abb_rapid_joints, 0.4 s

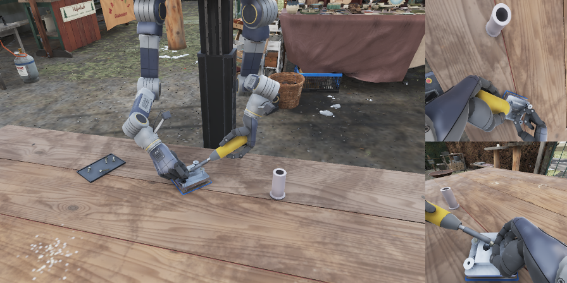R joints 2 21 -20 66 54 -59 -16, 483 47 36, -32 54 -78, 86 50 -1, 0, tips 18 39 106, 19 54 107, 6 45 63, -10 43 56, -22 42 51. L joints 60 -7 -41 112 23 -91 94, 417 166 108, 46 -80 -39, -3 -46 89, 28, tips 15 -25 124, 23 -68 124, 6 -68 123, -10 -43 56, -21 -42 51. Torso joints 620. Base. Camera 1217 359 662, -81 -24 -54, -26 96 -4
T_ROB_R: MoveAbsJ [1.9,20.7,-20.1,65.8,54.1,-59.3,-15.7], vmax, fine, tool0;
T_ROB_R: g_MoveTo 0.0;
T_ROB_R: Set_thumb [17.9,39.3,105.7];
T_ROB_R: Set_index [18.9,54.2,107.0];
T_ROB_R: Set_middle [6.4,45.0,62.6];
T_ROB_R: Set_ring [-9.7,42.6,55.9];
T_ROB_R: Set_little [-21.6,41.9,50.8];
T_ROB_L: MoveAbsJ [59.7,-7.5,-40.7,112.1,23.5,-91.0,94.1], vmax, fine, tool0;
T_ROB_L: g_MoveTo 28.2;
T_ROB_L: Set_thumb [15.0,-24.5,124.2];
T_ROB_L: Set_index [22.5,-67.6,124.1];
T_ROB_L: Set_middle [6.1,-67.9,122.8];
T_ROB_L: Set_ring [-9.9,-42.7,56.4];
T_ROB_L: Set_little [-21.5,-41.7,51.2];
Set_torso [620.1];
Set_base [0.0,0.0,0.0];

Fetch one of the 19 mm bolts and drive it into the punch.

T_ROB_R: MoveAbsJ [1.9,20.8,-20.0,65.4,54.2,-59.2,-16.0], vmax, fine, tool0;
T_ROB_R: Set_thumb [15.5,44.2,103.8];
T_ROB_R: Set_index [19.9,48.7,103.2];
T_ROB_R: Set_ring [-9.8,42.7,55.7];
T_ROB_R: Set_little [-21.2,41.5,50.8];
T_ROB_L: MoveAbsJ [59.2,-7.3,-41.4,111.9,23.2,-90.6,95.2], vmax, fine, tool0;
T_ROB_L: g_MoveTo 13.6;
T_ROB_L: Set_thumb [16.2,-49.7,116.2];
T_ROB_L: Set_index [21.4,-56.0,120.5];
T_ROB_L: Set_middle [5.9,-57.1,118.9];
T_ROB_L: Set_ring [-9.9,-42.4,56.2];
T_ROB_L: Set_little [-20.9,-41.0,51.8];
